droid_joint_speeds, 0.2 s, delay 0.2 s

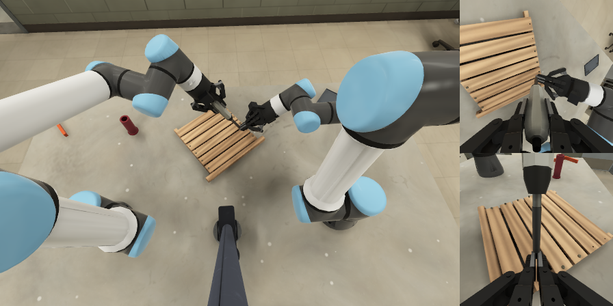R joints 2 10 139 142 41 81, 410 -94 79, -10 76 -64, 99 13 0, 2. L joints 24 -5 120 131 66 49, 399 13 234, 6 -47 -88, 36 -81 46, 27. Camera -97 -3 844, 45 -2 -89, -5 -100 0

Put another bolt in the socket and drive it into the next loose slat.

[-0.01, 0.00, 0.00, 0.00, -0.02, -0.01, 1.00, 0.00, 0.00, 0.00, 0.00, 0.00, 0.00, 0.80]
